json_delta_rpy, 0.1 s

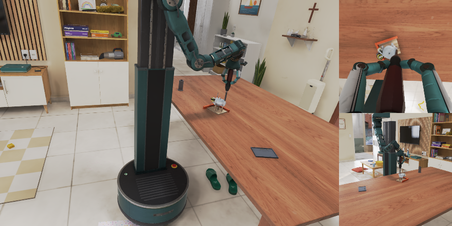R 34 462 226, -4 0 -100, 86 -51 -3, 26, tips 0 -22 149, 17 10 149, -18 10 148. Base. Camera 1170 -376 627, -84 33 -44, 33 94 8

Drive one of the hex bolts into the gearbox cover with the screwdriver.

{"arm": {"position": {"x": 0.4, "y": 0.2, "z": -0.7}, "grip": 0.07}}
